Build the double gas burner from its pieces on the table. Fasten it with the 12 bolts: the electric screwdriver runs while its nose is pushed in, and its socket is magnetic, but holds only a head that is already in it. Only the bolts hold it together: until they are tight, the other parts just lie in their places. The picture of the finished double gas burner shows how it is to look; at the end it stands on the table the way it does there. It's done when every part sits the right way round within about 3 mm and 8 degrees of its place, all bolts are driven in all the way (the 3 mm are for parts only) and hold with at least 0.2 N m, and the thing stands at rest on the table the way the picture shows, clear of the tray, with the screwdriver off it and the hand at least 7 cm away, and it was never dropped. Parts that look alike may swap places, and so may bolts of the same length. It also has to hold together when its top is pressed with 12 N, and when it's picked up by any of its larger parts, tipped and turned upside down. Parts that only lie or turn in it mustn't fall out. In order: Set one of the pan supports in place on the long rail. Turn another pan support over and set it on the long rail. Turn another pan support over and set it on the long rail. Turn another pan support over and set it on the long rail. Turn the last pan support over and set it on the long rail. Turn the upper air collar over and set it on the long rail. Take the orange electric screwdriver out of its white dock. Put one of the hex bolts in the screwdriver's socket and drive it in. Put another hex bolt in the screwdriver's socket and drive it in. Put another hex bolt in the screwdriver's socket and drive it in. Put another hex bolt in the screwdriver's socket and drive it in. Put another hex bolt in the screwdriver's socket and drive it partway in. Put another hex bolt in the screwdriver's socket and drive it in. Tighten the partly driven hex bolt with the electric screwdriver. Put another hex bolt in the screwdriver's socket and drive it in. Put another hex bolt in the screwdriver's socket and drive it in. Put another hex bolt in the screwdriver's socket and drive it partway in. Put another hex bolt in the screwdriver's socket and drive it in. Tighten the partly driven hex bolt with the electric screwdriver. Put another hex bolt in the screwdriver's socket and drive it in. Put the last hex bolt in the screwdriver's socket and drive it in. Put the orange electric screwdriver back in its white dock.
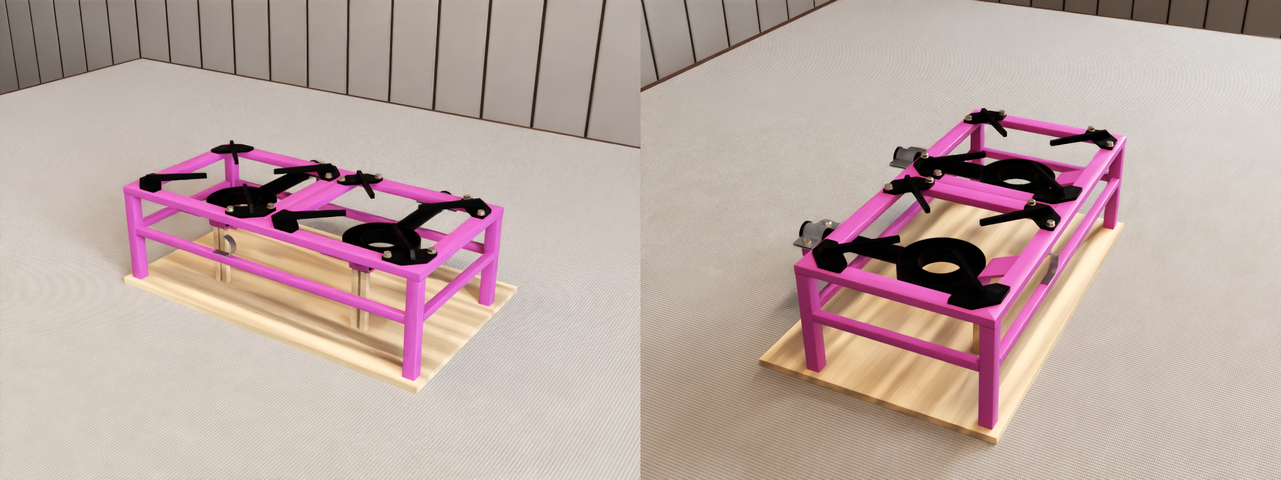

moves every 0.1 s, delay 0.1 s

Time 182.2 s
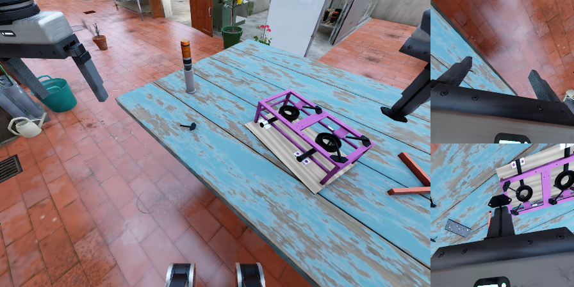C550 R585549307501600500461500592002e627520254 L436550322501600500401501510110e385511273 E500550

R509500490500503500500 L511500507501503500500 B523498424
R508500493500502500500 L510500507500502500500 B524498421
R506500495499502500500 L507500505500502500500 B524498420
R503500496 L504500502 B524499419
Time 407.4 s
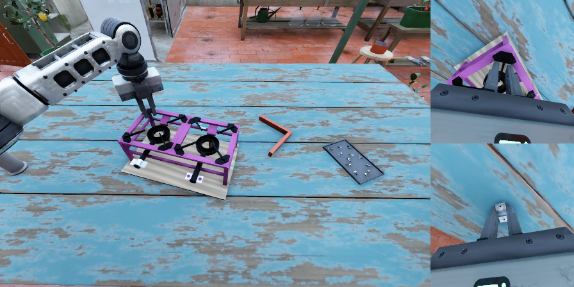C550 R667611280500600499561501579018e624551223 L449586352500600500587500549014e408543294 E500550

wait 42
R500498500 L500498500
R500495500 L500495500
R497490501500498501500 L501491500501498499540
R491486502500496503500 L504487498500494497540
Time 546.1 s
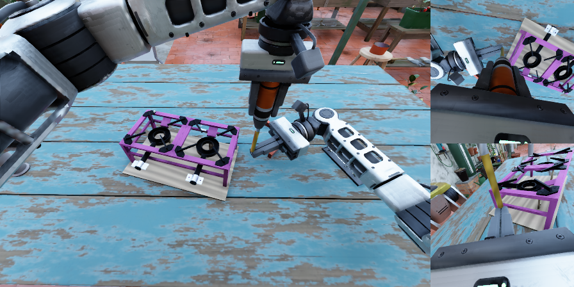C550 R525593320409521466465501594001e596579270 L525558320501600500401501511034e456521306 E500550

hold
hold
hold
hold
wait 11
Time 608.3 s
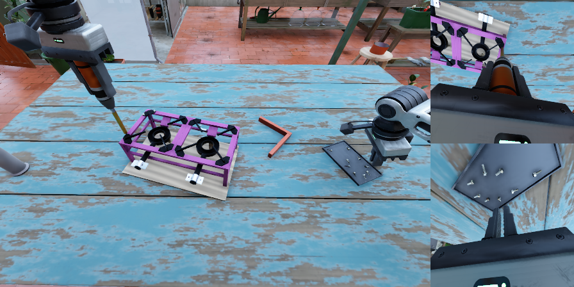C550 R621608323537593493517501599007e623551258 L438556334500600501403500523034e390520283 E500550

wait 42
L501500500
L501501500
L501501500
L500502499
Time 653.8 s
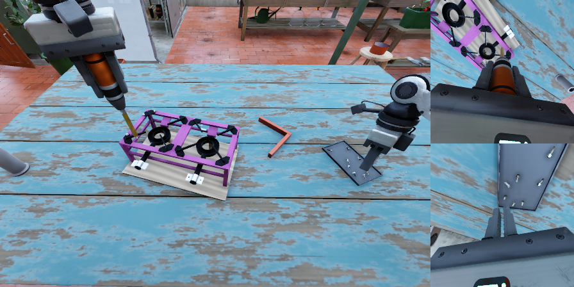C550 R608604315501596473582514555007e623549259 L447550326501600500407501464034e392514283 E500550

R519508498502507491500 L490506500
R509506499501504496500 L496504500
R502503500 L500502500
R500502501
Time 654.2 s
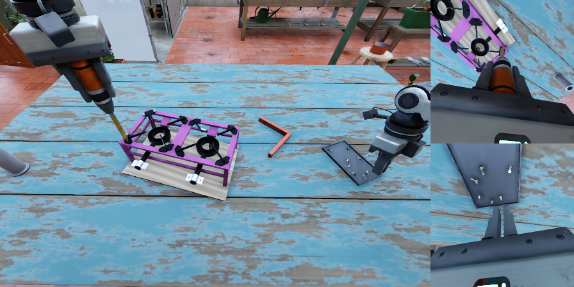C550 R617607314512596475590500544007e624548257 L441553326500600500407500464034e389516280 E500550

hold
R500500500
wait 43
L500500501
L500502501
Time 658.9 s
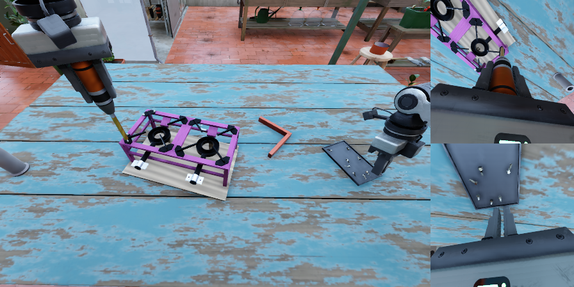C550 R617608315512596475590500544007e624548257 L442553326500600500407500464034e389516280 E500550

L501504501
L501505500
L501504500
L500502500
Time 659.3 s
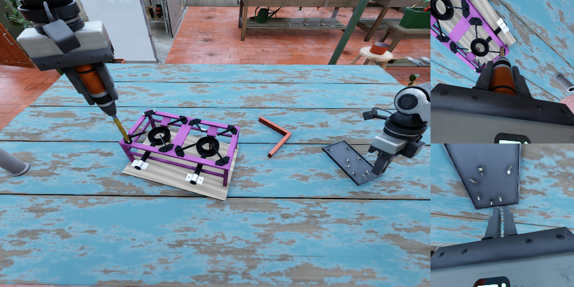C550 R617608315512596475590500544007e624548257 L442555327500600500407500464034e389516280 E500550

hold
hold
hold
Le501507502
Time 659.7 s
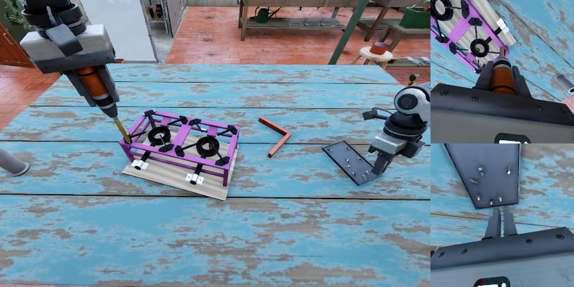C550 R617608314512596475590500544007e624548257 L442556327501600500407500464034e389517280 E500550

hold
hold
hold
hold
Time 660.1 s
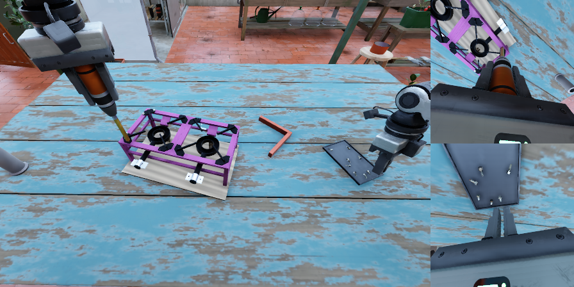C550 R616605313512596475590500544007e622546256 L441553325501600500407501464034e388516279 E500550

hold
hold
hold
hold
hold
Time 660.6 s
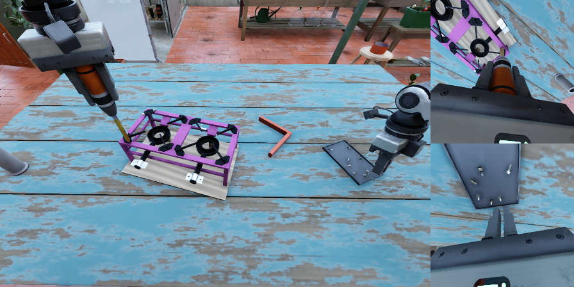C550 R616605313512596475590500544007e622546256 L441553325501600500407500464034e388516279 E500550

hold
hold
hold
hold
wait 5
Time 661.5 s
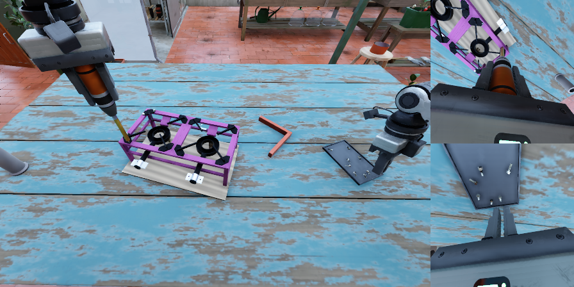C550 R616605313512596475590500544007e622546256 L441553325501600500407500464034e388516279 E500550

hold
hold
hold
hold
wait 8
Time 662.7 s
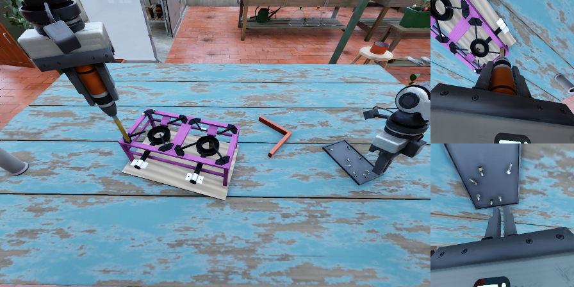C550 R616605313512596475590500544007e622546256 L441553325501600500407501464034e388516279 E500550

hold
hold
hold
hold
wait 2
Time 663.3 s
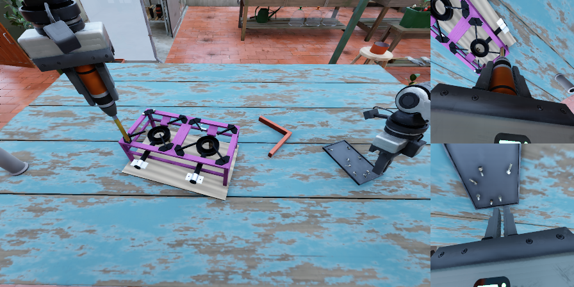C550 R616605313512596475590500544007e622546256 L441553325501600500407501464034e388516279 E500550

hold
L500500500
L500501500
L500502500
L500502500
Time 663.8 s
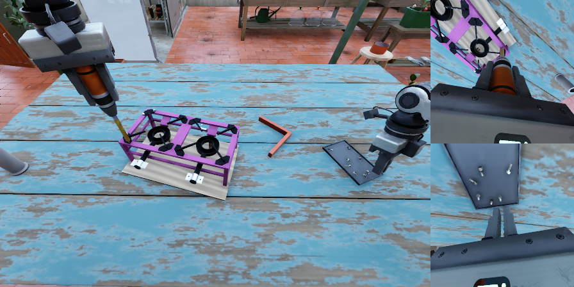C550 R616605313512596475590500544007e622546256 L441553325500600500407500464034e388516279 E500550

hold
hold
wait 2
Le501508502
Re500497501
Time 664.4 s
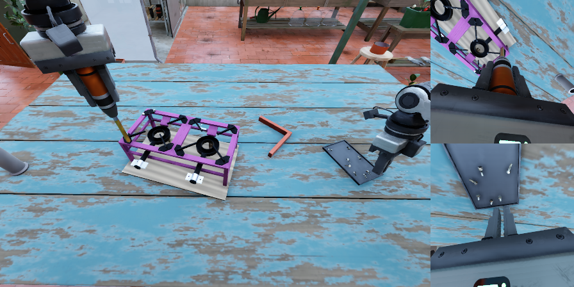C550 R616605313512596475590500544007e622546256 L441554325501600500407501464034e387516279 E500550

hold
R500500500500500499500
hold
hold
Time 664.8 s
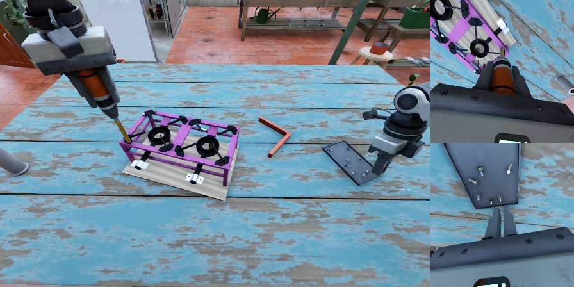C550 R617608315513596475590500544007e624548258 L442557327501600500407501464034e389520281 E500550

R500499500
hold
hold
hold
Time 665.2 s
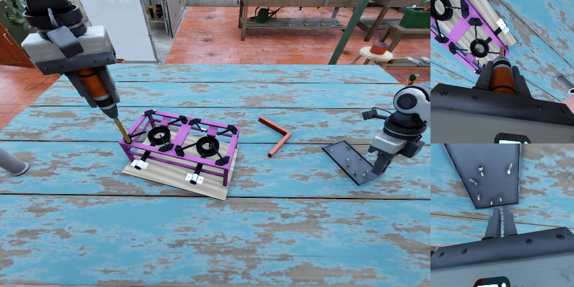C550 R617608315513596475590499544007e624548258 L442557327501600500407501464034e389520281 E500550

hold
hold
hold
hold
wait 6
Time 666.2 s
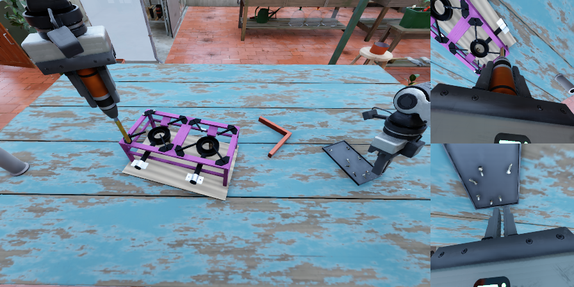C550 R617608315513596475590499544007e624548258 L442556327501600500407501464034e389520281 E500550

hold
hold
hold
hold
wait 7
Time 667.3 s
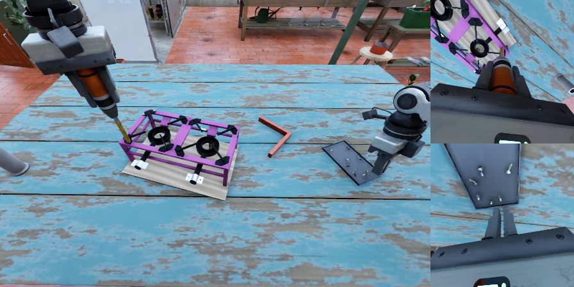C550 R617608315513596475590499544007e624548258 L442556327501600500407501464034e389520281 E500550

hold
hold
hold
hold
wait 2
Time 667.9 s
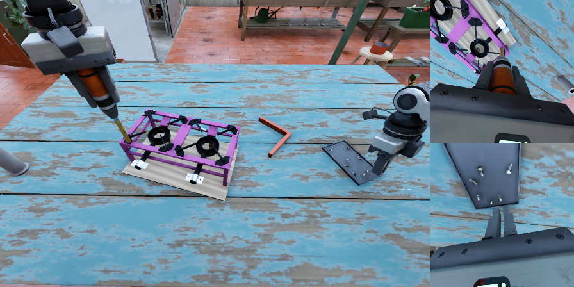C550 R617608315513596475590499544007e624548258 L442556327501600500407501464034e389520281 E500550

hold
hold
L500501500
L500504500
L500506500
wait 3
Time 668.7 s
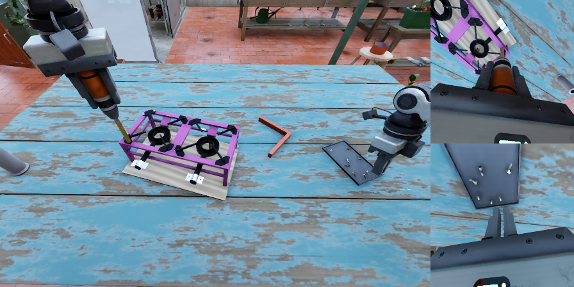C550 R617608315513596475590499544007e624548258 L442557327500600500407500464034e389520281 E500550

L499504500
hold
L500504500
hold
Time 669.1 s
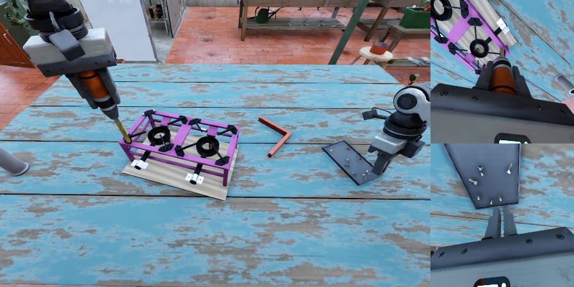C550 R617608315513596475590499544007e624548258 L442557327501600500407501464034e389520281 E500550

L500504501
hold
hold
hold
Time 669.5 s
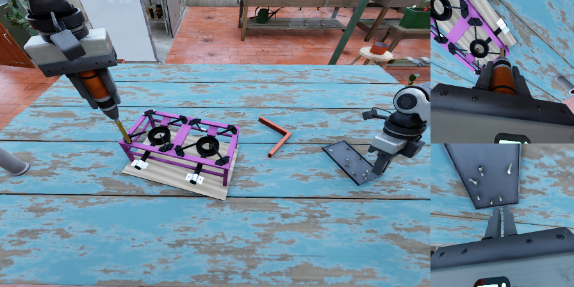C550 R617608315513596475590499544007e624548258 L442557327500600500407500464034e389520281 E500550

L499504500
hold
L499505500
hold
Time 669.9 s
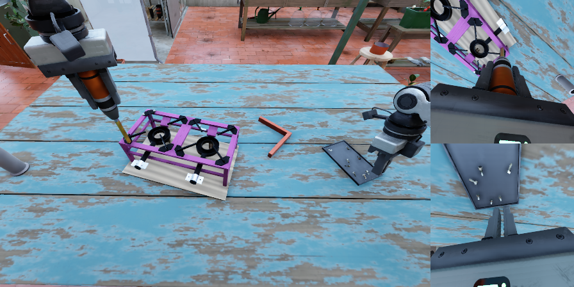C550 R617608315513596475590499544007e624548258 L442558327501600500407501464034e389521281 E500550

L500504501
L500504501
hold
hold
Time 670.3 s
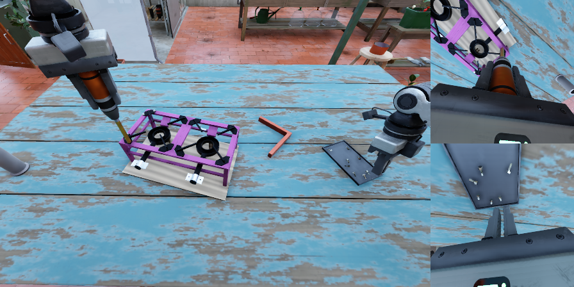C550 R617608315513596475590499544007e624548258 L442558327500600500407500464034e389521281 E500550

hold
hold
L499504500
hold
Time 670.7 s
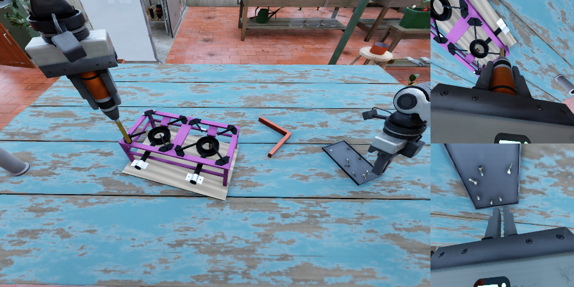C550 R617608315513596475590499544007e624548258 L442558327500600500407500464034e389521281 E500550

L499504500
hold
L499504500
hold
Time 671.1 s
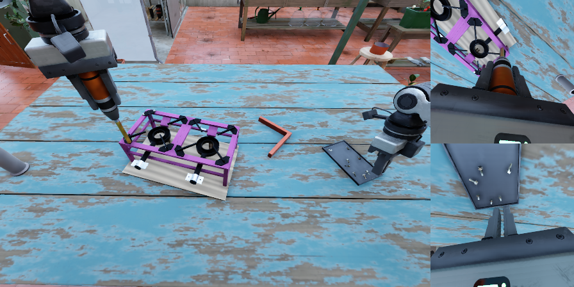C550 R617608315513596475590499544007e624548258 L442558327501600500407501464034e388521281 E500550

L500504500
hold
hold
hold
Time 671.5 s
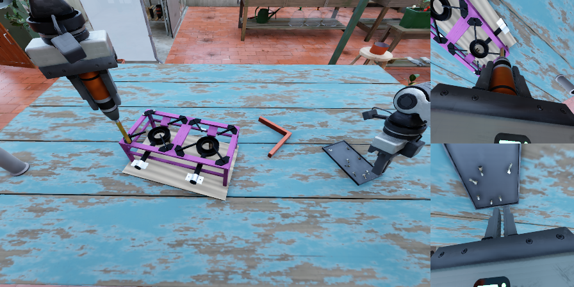C550 R617608315513596475590499544007e624548258 L442558327500600500407501464034e389521281 E500550

hold
hold
hold
hold
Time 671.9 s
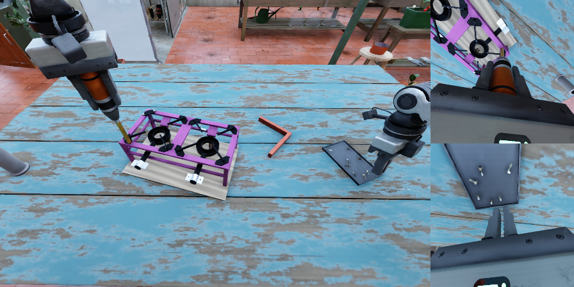C550 R617608315513596475590499544007e624548258 L442558327500600500407501464034e388521281 E500550

hold
hold
hold
hold
